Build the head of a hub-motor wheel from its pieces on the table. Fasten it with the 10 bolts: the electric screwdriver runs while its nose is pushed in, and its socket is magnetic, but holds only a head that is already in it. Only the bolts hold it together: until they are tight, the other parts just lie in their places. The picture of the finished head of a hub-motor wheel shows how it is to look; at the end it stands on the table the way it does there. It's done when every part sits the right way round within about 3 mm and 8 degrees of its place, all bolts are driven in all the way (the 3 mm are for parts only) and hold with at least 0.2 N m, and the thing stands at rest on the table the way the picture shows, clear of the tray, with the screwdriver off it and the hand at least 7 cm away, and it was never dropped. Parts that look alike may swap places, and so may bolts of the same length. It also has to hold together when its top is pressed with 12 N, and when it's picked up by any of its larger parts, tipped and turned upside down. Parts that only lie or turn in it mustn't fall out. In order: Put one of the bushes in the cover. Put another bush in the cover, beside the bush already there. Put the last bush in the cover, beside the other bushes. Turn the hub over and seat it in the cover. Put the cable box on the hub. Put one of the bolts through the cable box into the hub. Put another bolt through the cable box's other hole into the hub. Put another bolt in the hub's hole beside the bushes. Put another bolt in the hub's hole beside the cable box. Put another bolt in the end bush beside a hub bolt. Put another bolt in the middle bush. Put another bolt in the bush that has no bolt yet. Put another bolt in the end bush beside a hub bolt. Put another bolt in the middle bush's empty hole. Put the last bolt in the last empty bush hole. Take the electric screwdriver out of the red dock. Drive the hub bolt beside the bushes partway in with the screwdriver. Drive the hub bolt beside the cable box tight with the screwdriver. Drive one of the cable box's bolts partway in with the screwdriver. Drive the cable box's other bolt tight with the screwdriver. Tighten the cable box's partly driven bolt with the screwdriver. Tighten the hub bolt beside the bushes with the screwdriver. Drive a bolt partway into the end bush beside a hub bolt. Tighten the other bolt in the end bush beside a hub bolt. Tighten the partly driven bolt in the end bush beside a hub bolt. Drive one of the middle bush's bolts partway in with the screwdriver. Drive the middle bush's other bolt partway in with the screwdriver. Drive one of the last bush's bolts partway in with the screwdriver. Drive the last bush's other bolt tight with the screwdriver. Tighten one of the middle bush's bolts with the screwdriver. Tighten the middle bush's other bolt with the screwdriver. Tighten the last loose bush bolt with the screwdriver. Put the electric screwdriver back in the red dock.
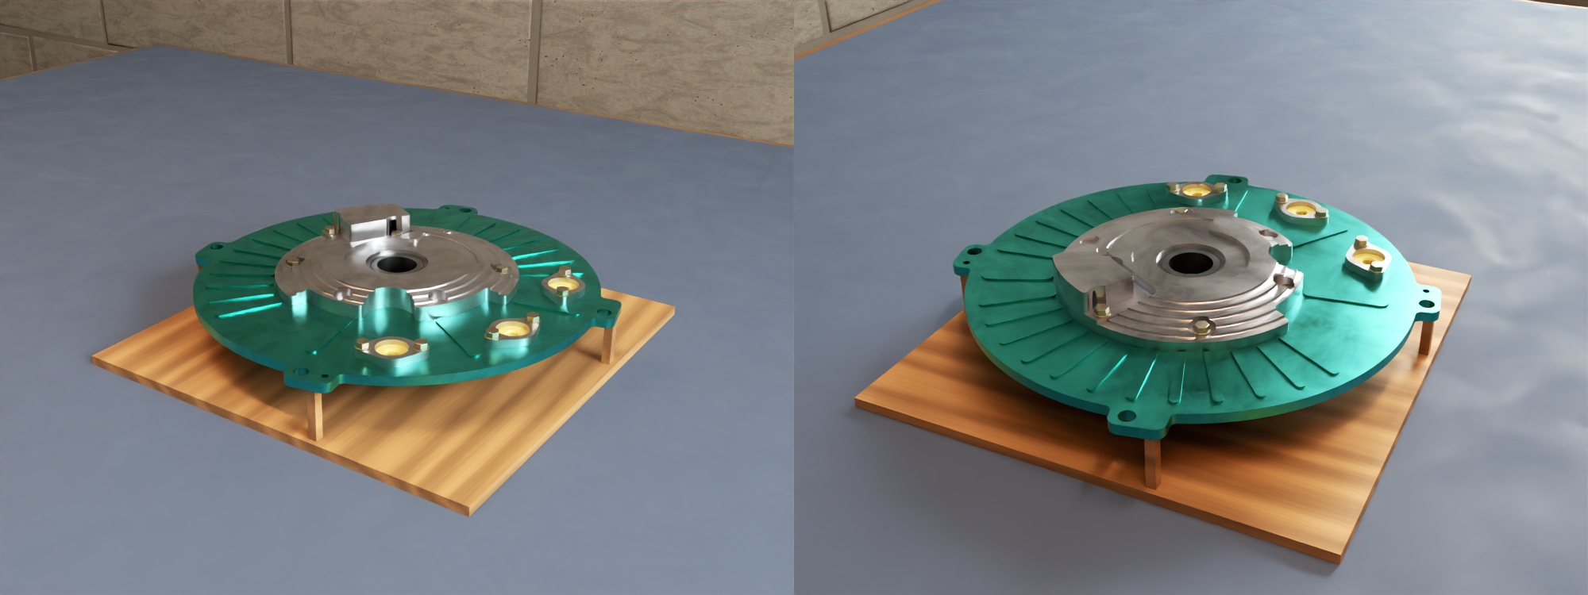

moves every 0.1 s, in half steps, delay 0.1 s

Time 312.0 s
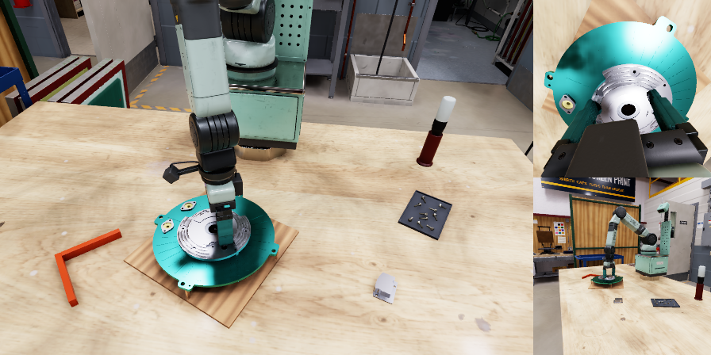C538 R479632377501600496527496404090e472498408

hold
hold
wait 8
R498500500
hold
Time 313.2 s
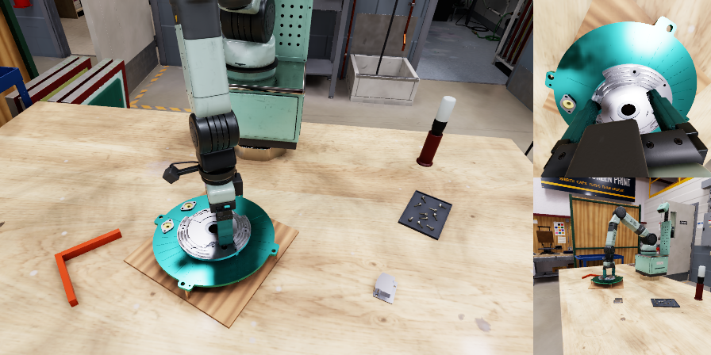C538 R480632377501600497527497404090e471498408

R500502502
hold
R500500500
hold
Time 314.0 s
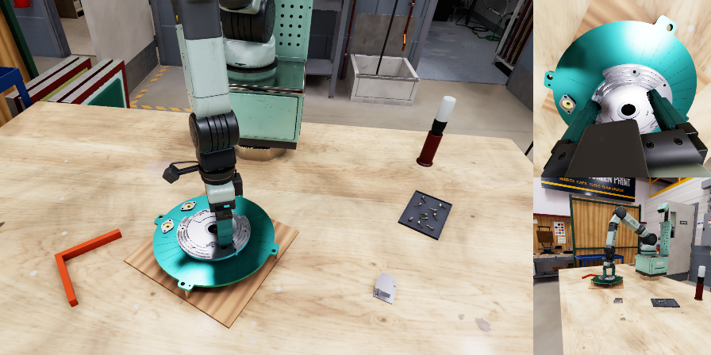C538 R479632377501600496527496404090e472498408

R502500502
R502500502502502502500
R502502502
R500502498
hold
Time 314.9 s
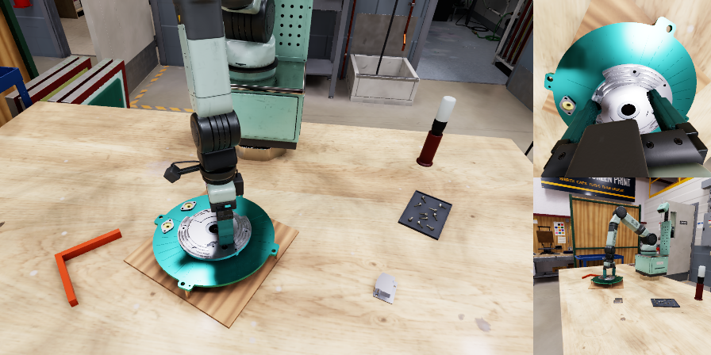C538 R480633377501600496526495403090e473497408

R498502500502502500500
R496502498
R494500496
R494500496
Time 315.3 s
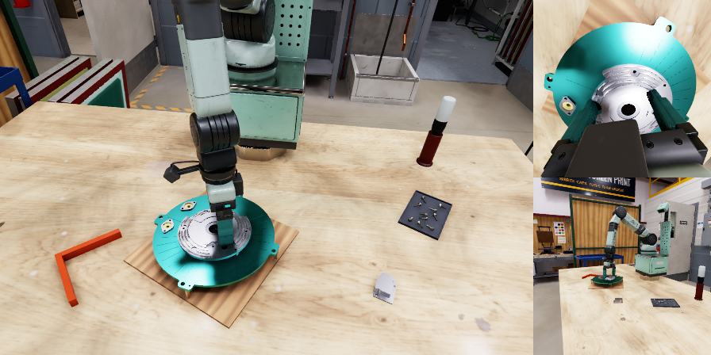C538 R480633377501600495525495403090e472497408

R492502496
R490502495
R488500497
R488500497500502504500
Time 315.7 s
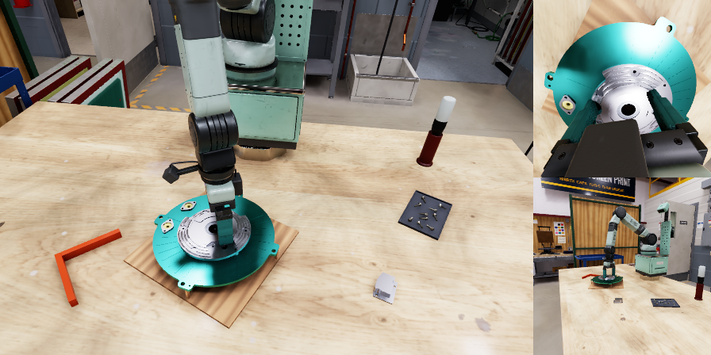C538 R480632377502600496527495404090e470498408

R492500498500498504500
R496500500500494504500
R500500502500492504500
R504500504502494502500
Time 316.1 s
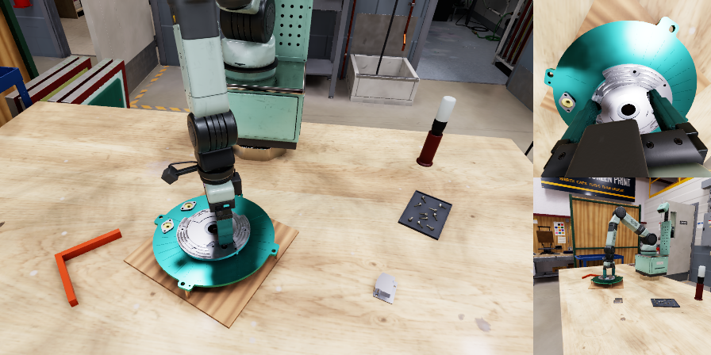C538 R479633377502600496530495405090e471498408

R500500500
R496502498
hold
R498502500
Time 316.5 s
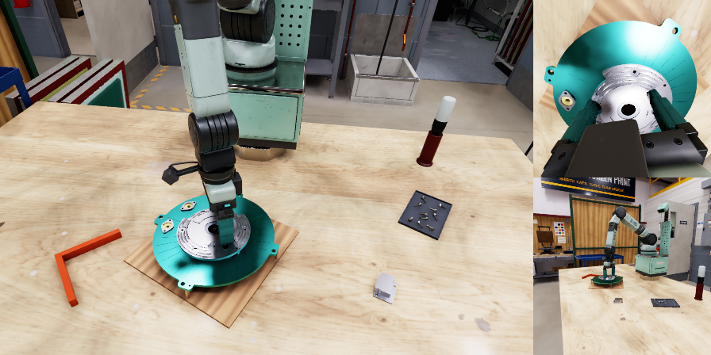C538 R479632377501600496533496406090e471498408

hold
R500500502
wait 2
R500502502
R500502504
hold
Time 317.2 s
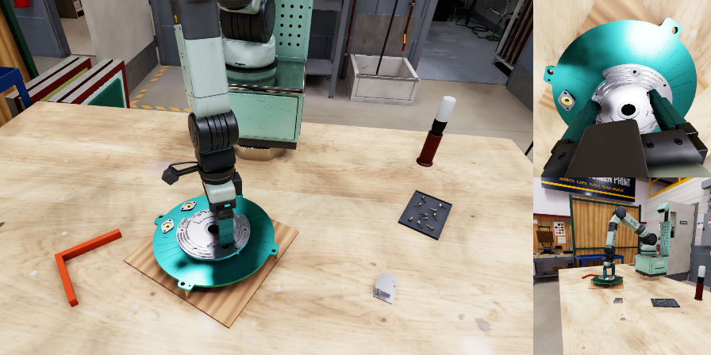C538 R479633377501600495533495406090e471498408

R500500506
R500500504
R502502500
hold
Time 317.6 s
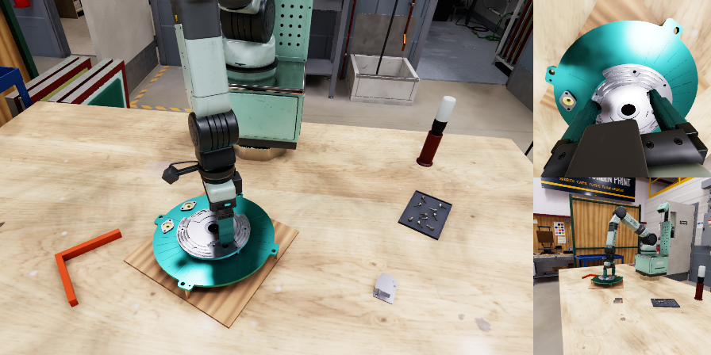C538 R479633377501600496532496406090e471497408

hold
R500500500
R502500500
R504502500
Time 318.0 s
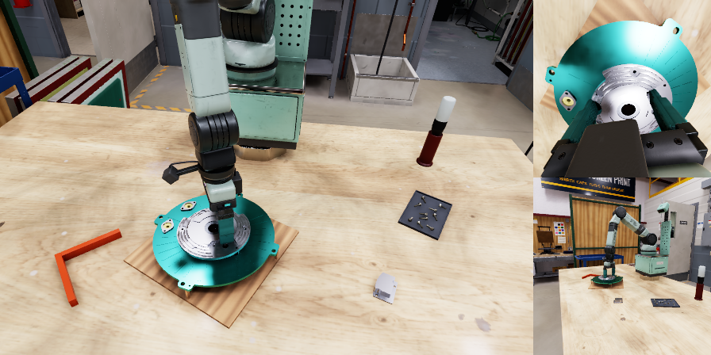C538 R479632377501600496532496405090e471497408

R506502500
hold
R504500502
R504500500
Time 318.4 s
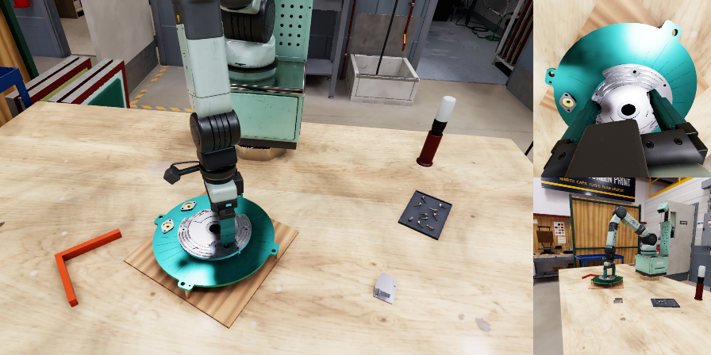C538 R480633377501600496532496405090e472497408

hold
R502500496
hold
R500502496
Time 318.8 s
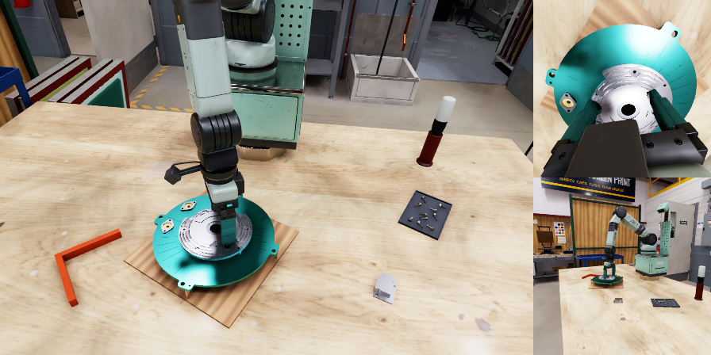C538 R480632377501600496532496405090e472497408

R500502494
R500500492
R500500492
R498500492
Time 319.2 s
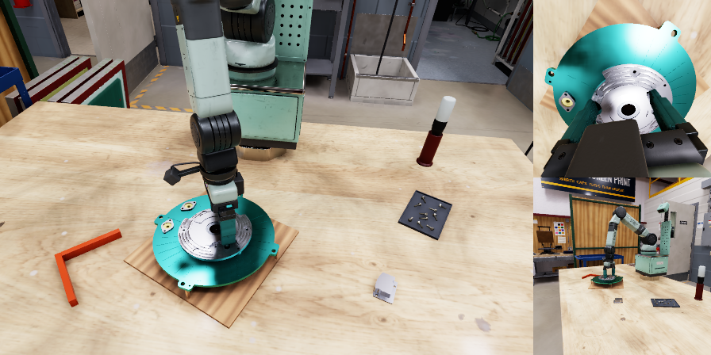C538 R480632377501600497533497406090e471498408

hold
R498500492
hold
R496500494
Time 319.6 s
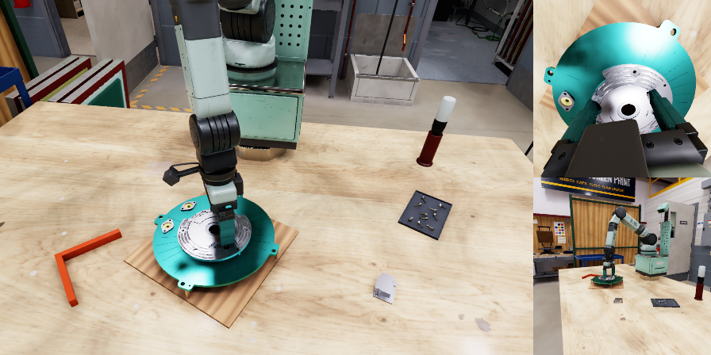C538 R480632376501600497533497406090e471498408

R494500494
R492500496
R494500498
R496500500
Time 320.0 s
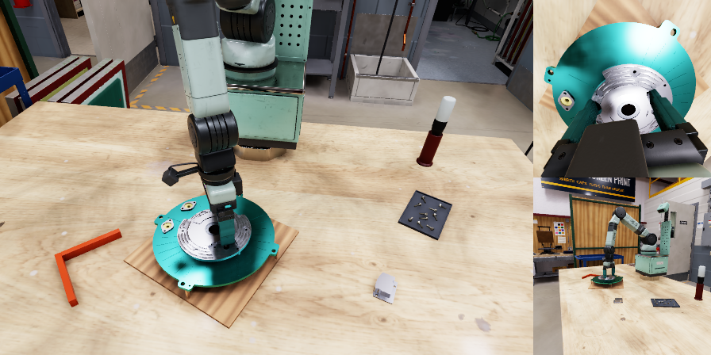C538 R479632376502600497533496406090e469498408

R498498502
R500500502500500502500
R498500500
hold
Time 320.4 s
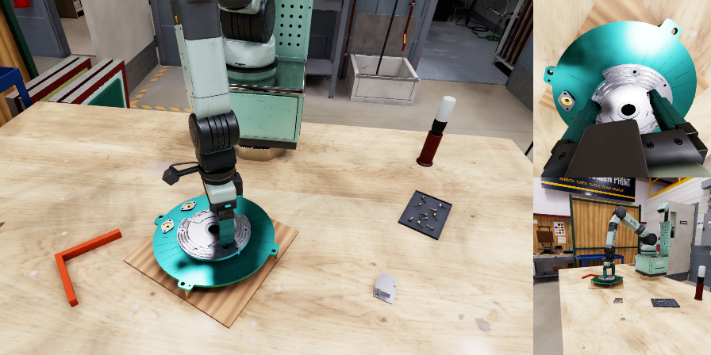C538 R479633377501600496533496406090e471498408

R498502500
hold
R498504500
R500502500
hold
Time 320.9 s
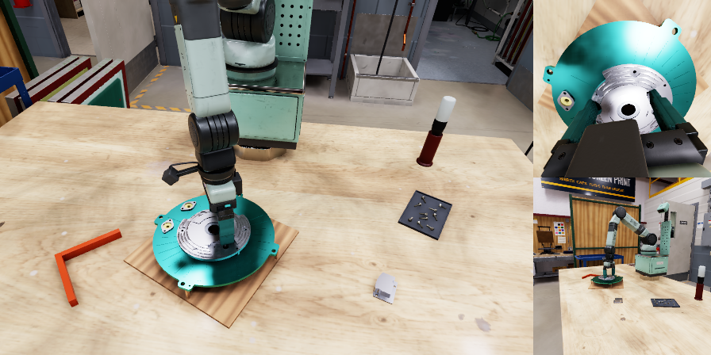C538 R479633377501600495533495406090e471498408

R500502502
R500500502
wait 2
R498502502
R498502504
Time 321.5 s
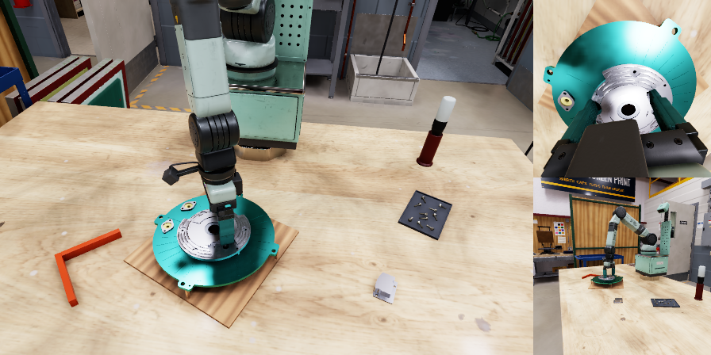C538 R479633377501600496533495406090e471498408

hold
R500500506
R500502508
hold
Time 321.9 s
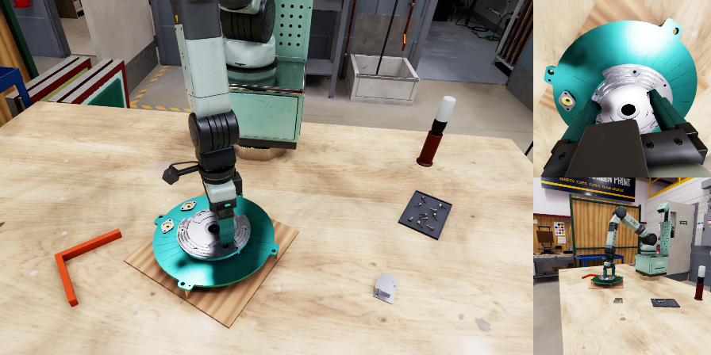C538 R479633377501600495533495406090e471497408

R502502504
hold
R502500502
hold
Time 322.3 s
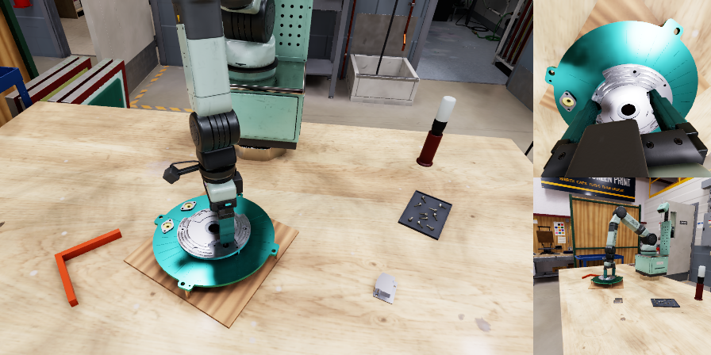C538 R479633377501600495533495406090e472497408

R500502500
hold
R502502500
R504502502
R506500502
R508500500502500500500
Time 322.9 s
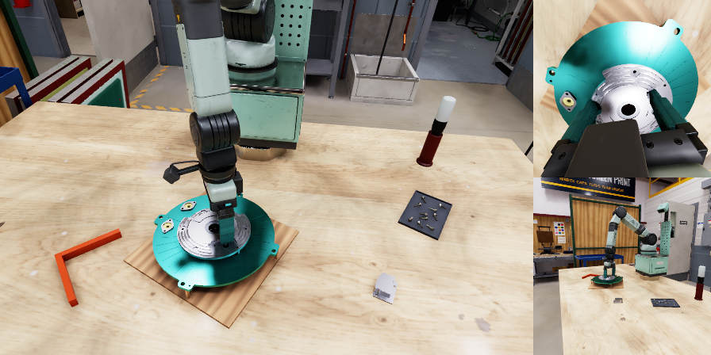C538 R479633377501600495532496406090e472497408

hold
R504502498
R506502498
R506500496
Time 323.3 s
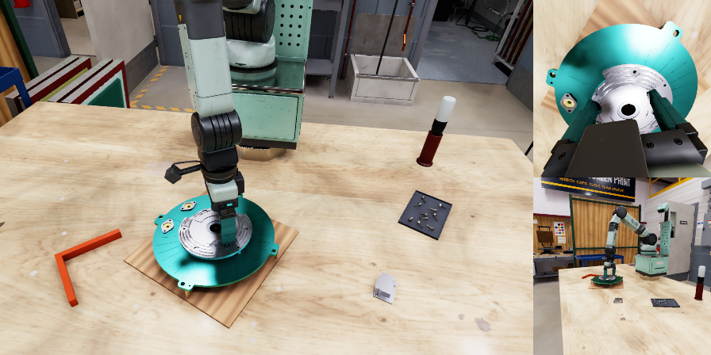C538 R480633378500600496532496405090e473497408

R506500496
R508500496
R508502494
R506500494
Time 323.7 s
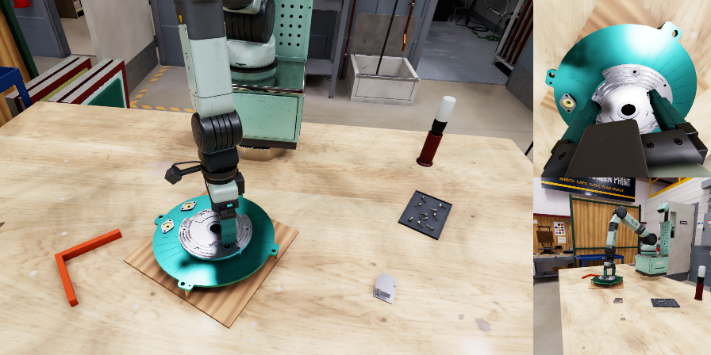C538 R480633377500600496532496405090e473497408

hold
R502500494498500498500
R502500496
hold
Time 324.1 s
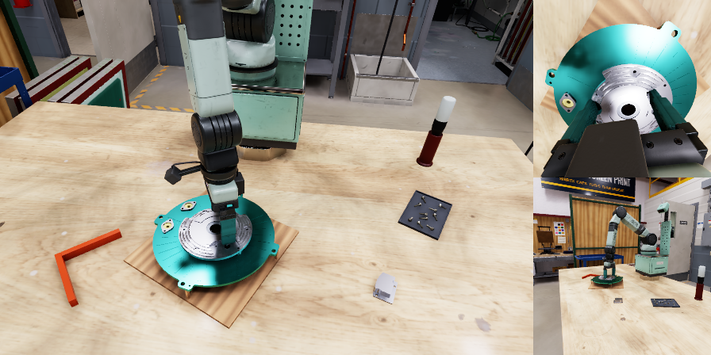C538 R480633377501600496532496405090e472497408

R502498494
R502494492
R502492492
R500494494
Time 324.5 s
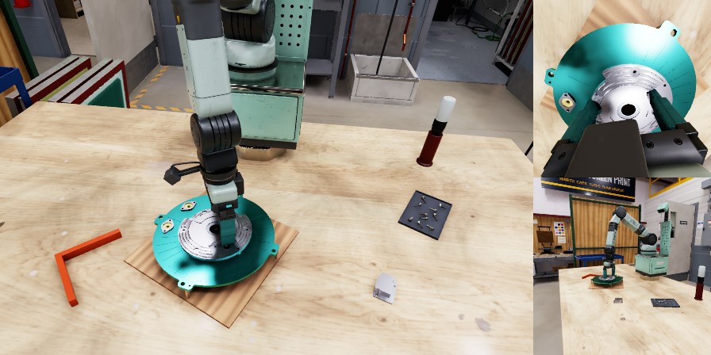C538 R480632377501600497532497405090e472498408

R500498494
R500500494
R500502496
R498500496
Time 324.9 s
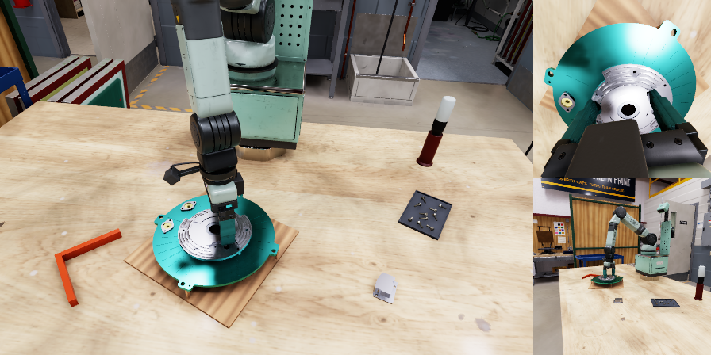C538 R480633377501600496532496405090e471498408

hold
R498500498
R500500500
R502500500
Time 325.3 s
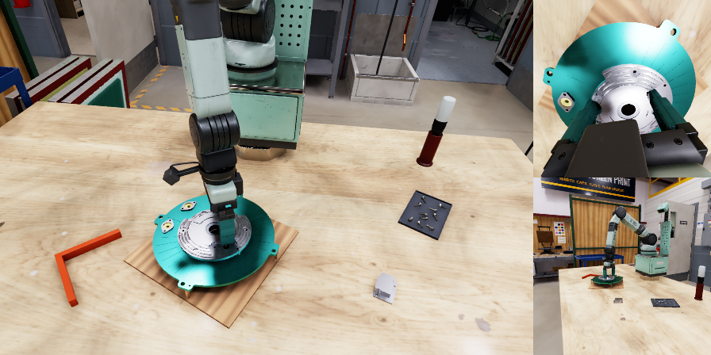C538 R480633377501600495532495406090e471498408

R500500500500502502500
R498500500
hold
R498502500
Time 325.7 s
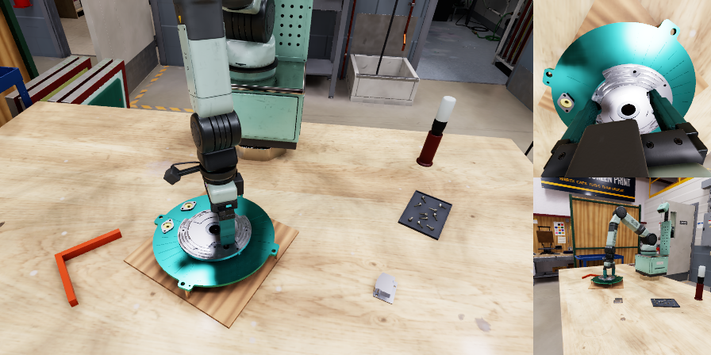C538 R480633377501600495532495405090e473497408

hold
R498504500
R500502500
R500502500500500500500
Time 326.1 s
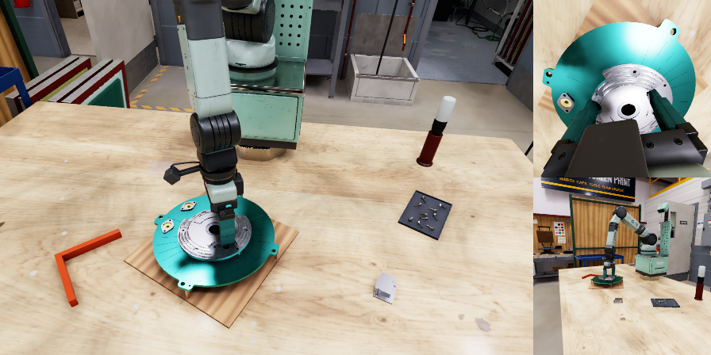C538 R480633377501600495532495405090e472497408

R500500500498500500500
hold
R500500500
hold
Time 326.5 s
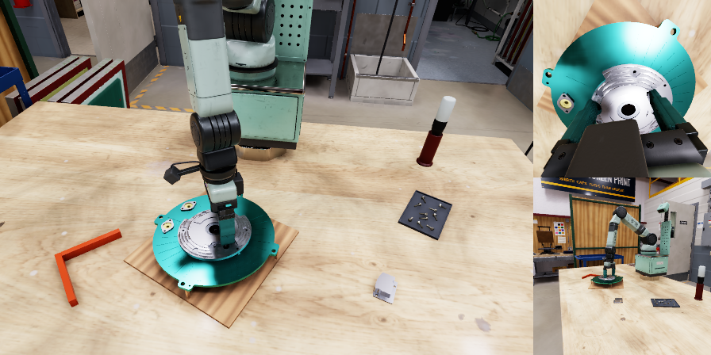C538 R480633377501600494532494405090e473497408

R502502500500496500500
R502502502500492500500
R502500502
R502500500500500500500
R504500500500506500500
